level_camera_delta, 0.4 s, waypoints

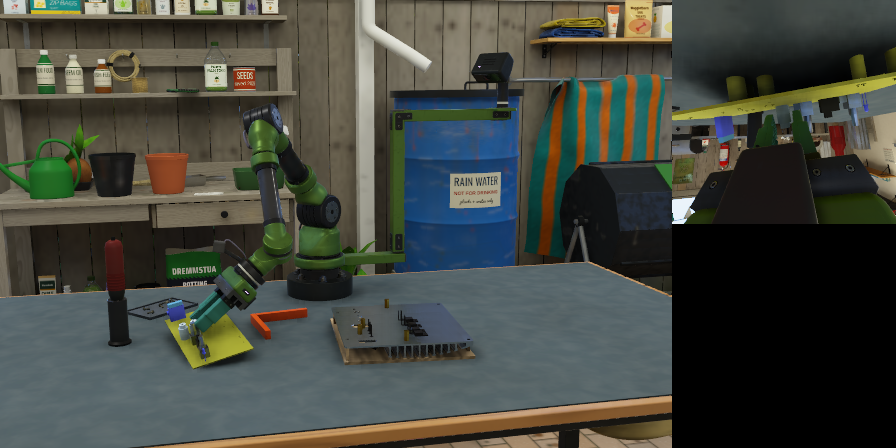R -284 456 1481, -72 64 -25, 42 11 -90, 25. Camera 510, 0 17 99, 100 1 0

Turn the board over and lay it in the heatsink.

R493506498500500500500
